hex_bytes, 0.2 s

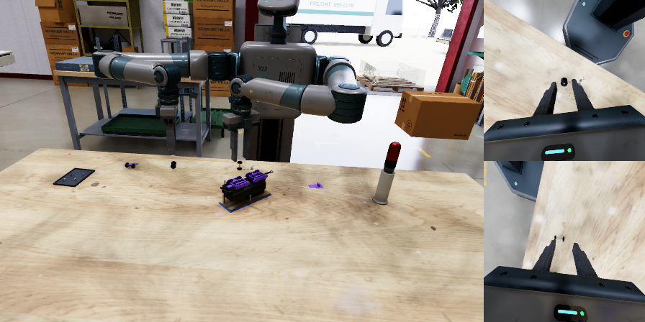R -236 442 1000, 0 100 0, 12 0 -99, 44. L 10 473 1016, 0 100 0, 84 0 55, 39. Base. Camera 527, 2 44 90, 100 -4 0

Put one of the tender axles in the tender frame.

800800800800800800A818037FB8047FC7FE80BC01800800800
